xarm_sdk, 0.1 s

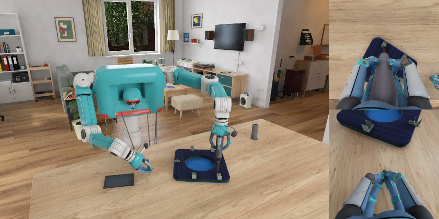R 468 8 43, 0 70 -72, 74 -48 -47, 0, tips 0 -4 123, 5 0 123, 0 6 123, -6 0 123. L 605 322 185, -1 0 -100, 82 -57 -1, 22, tips 0 17 122, 18 0 122, 0 -18 122, -17 0 122. Base. Camera 1447 -210 703, -91 28 -32, 30 95 -2
right.set_servo_cartesian([468.0, 7.7, 43.2, -146.8, -31.0, 38.1])
right.set_gripper_position(0)
right.move_thumb(0.0, -3.8, 122.9)
right.move_index(5.0, 0.0, 123.1)
right.move_middle(0.0, 5.6, 123.5)
right.move_ring(-6.4, 0.0, 123.4)
left.set_servo_cartesian([604.8, 321.8, 184.5, -179.6, 0.3, 55.1])
left.set_gripper_position(146)
left.move_thumb(0.0, 17.3, 122.1)
left.move_index(17.9, 0.0, 122.2)
left.move_middle(0.0, -17.7, 122.3)
left.move_ring(-17.2, 0.0, 122.3)
base.move(0.0, 0.0, 0.0)

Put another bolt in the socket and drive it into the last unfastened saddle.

right.set_servo_cartesian([468.5, 7.9, 42.8, -146.8, -31.0, 38.1])
right.move_thumb(0.0, 18.8, 106.1)
right.move_index(-25.4, 0.0, 96.6)
right.move_middle(0.0, -25.9, 96.8)
right.move_ring(25.0, 0.0, 96.8)
left.set_servo_cartesian([604.3, 322.3, 179.0, -179.4, 0.5, 55.0])
left.set_gripper_position(45)
left.move_thumb(0.0, -12.6, 99.1)
left.move_index(-24.1, -3.0, 82.3)
left.move_middle(1.0, 25.3, 79.3)
left.move_ring(23.8, -3.0, 83.3)
